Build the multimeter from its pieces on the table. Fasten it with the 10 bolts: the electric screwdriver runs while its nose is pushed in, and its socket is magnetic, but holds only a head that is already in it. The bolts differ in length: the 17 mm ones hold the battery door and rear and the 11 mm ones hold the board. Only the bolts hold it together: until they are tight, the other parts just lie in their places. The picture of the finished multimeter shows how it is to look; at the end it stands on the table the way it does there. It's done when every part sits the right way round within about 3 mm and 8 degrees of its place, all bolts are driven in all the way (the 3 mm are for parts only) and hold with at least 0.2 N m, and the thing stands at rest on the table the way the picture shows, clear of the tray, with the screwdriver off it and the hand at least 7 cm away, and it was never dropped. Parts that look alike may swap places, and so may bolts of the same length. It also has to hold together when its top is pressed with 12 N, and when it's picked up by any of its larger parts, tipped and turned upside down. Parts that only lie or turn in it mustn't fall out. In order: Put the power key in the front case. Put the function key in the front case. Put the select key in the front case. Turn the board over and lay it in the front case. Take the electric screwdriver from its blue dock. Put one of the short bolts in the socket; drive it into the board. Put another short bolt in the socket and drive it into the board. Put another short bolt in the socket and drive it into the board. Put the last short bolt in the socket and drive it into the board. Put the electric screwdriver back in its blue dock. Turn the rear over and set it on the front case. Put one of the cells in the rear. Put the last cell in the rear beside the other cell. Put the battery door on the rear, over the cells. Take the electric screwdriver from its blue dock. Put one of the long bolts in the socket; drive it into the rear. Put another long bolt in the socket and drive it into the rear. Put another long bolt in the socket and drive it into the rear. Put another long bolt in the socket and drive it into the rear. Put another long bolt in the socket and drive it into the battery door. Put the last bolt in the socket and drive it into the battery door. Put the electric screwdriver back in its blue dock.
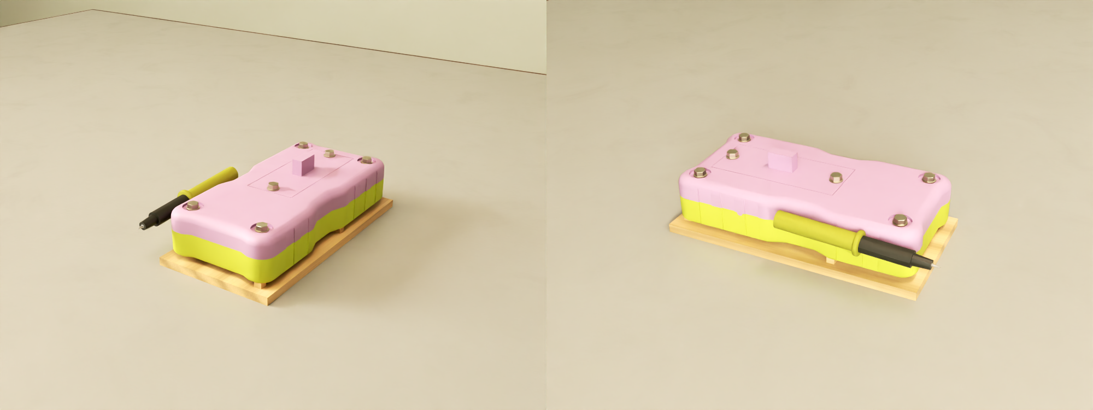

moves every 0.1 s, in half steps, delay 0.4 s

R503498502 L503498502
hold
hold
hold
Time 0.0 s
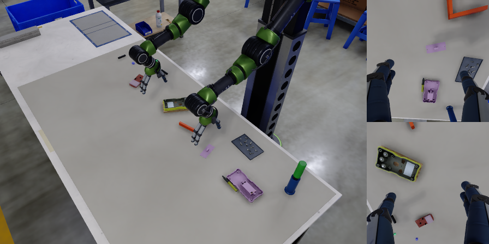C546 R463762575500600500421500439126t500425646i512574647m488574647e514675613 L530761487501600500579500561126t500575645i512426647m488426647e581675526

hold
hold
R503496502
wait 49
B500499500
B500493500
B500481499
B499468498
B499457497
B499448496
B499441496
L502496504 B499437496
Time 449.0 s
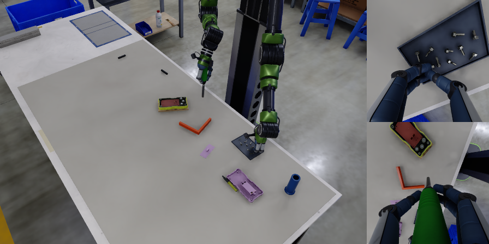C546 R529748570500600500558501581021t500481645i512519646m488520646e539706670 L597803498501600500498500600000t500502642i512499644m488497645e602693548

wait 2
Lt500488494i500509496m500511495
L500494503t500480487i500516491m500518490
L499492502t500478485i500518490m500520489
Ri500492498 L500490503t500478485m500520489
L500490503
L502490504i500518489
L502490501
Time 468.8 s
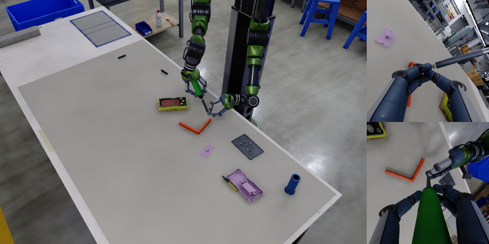C546 R522751545539591483592461504020t500482644i512518645m488519646e526690641 L538782541418531453445433551000t500501642i512500644m488500644e600707610

R503498502508520496500
R502498504518542494500
R502498504523556490500
R499498504526562490500
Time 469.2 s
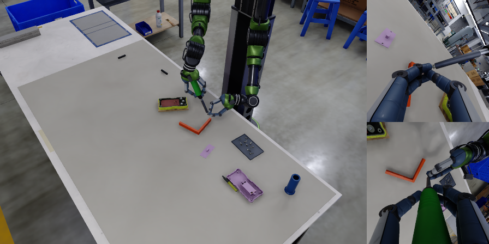C546 R522751545539591483592461504020t500482644i512518645m488519646e526690641 L538782541418531453445433551000t500501642i512500644m488500644e600707610

R500498503524558489500
R500498503522550492500
R502498504507514498500
R502498504492476504500
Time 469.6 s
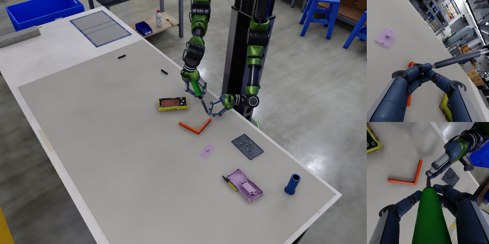C546 R522751545539590482587458474020t500482644i512518645m488519646e526686636 L538782541418531453445433551000t500501642i512499644m488500644e600707610

R502498507480448510500
R501498506476438511500
R499498504473436512500 L500496503
R499498502473436512500
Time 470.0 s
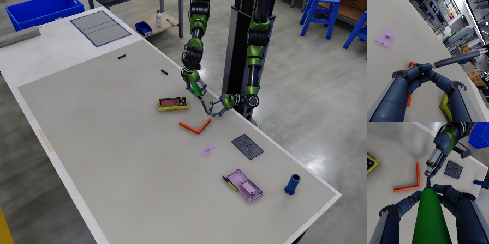C546 R522751545539590482581457459020t500482644i512518645m488519646e525684633 L538782541418531453445433551000t500501642i512499644m488500644e600707610

R500498500473438512500
R501496498473438512500
R501496498473438512500
R502498501473438512500
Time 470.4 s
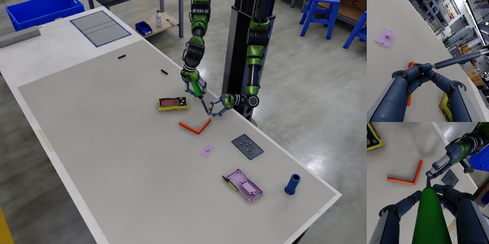C546 R522751545539591483592460498019t500482644i512518645m488519646e526689640 L538782541418531453445433551000t500501642i512499644m488500644e600707611

R500498503474444510500
R499498504478454508500
R498498506493488502500
R499498504511526496500m500474489
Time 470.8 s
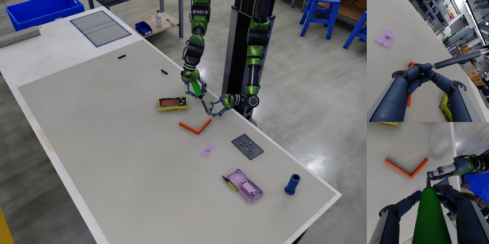C546 R522751545539591484587470538019t500482644i512518645m488519646e526693646 L538782541418531453445433551000t500501642i512500644m488500644e600707611

R500498503522552492500
R500496503526562490500
R500496503526562490500
R499496504525556491500
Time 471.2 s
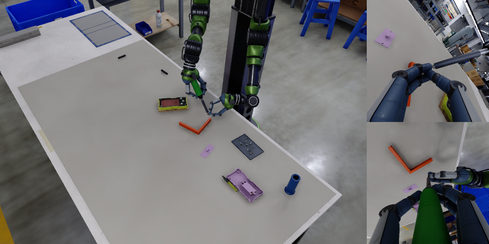C546 R522751545539591483582474551019t500482644i512518645m488519646e526695649 L538782541418531453445434551000t500501642i512500644m488500644e600707611

R499498504518538494500
hold
R502500504503506500500
R502498504t500527486
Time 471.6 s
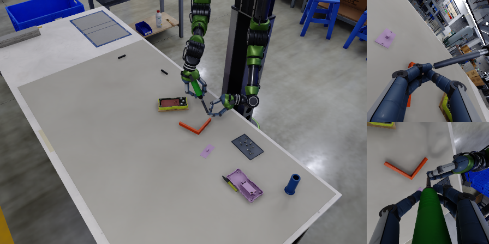C546 R522751545539590483592463514019t500482644i512518645m488519646e526691643 L538781541418531453445433551000t500501642i512500644m488500644e600707611

hold
hold
hold
hold
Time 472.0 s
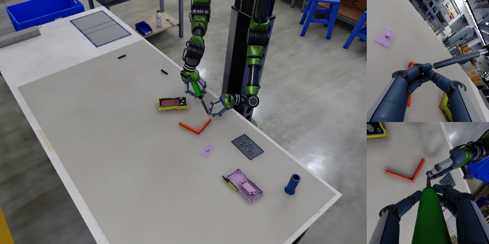C546 R522751545539590483592461505019t500482644i512518645m488519646e526690641 L538782541418531453445433551000t500501642i512500644m488500644e600707611

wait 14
Lt500482489i500514492m500514492
Lt500487493i500510495m500509495
Lt500491496i500506497m500506497
Lt500494497i500504498m500505497
Lt500496498i500503499m500504498
Lt500497499i500502500
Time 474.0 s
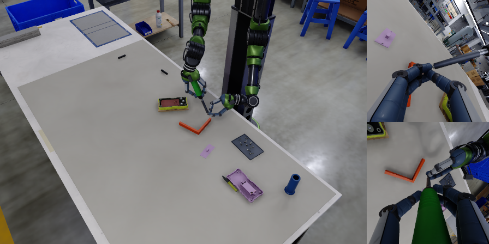C546 R522751545539590483592461505019t500482644i512518645m488519646e526690641 L538782541418531453445433551000t500501642i512500644m488499645e600707611

Lt500498499i500501500m500503499
L503502502t500498499
L504504501t500498499
L506506502m500503499
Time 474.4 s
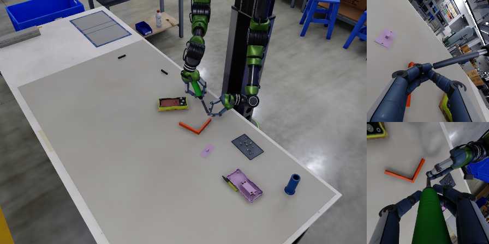C546 R522752545539590483592461505019t500482644i512518645m488519646e526690641 L538781541418531453445434551000t500502643i512499645m488497645e600707611

L506508499t500498500i500500499m500502499
L506510499i500499500
L504508498t500499500
hold
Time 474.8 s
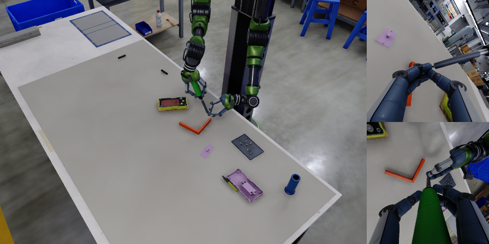C546 R522752545539590483592461505019t500482644i512518645m488519646e526690641 L539782541418531453445433551000t500503643i512500645m488497646e600707609

hold
L502500504
hold
hold
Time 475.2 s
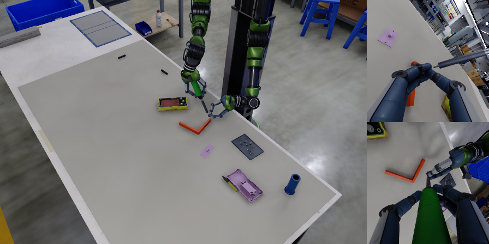C546 R522752545539591483592462505019t500482644i512517645m488519646e526690641 L540784540418531453446433551000t500502644i512499645m488496646e599707607

hold
hold
hold
hold
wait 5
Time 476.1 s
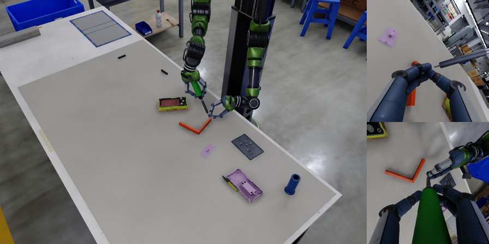C546 R522752545539591483592462505019t500482644i512517645m488519646e526690641 L540784540418531453445433551000t500502644i512499645m488496646e599707607

hold
hold
hold
hold
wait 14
